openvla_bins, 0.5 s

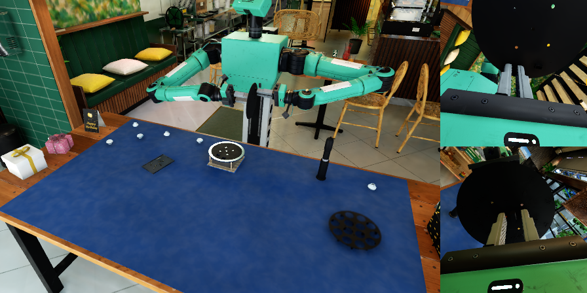R 127 -214 1268, 92 21 -33, -20 -47 -86, 26. L 183 -251 1307, -92 -21 33, -20 -47 -86, 8. Base. Camera 915, 0 -84 -55

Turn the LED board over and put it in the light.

128 128 128 127 127 129 0 128 128 128 127 128 128 1 128 128 128
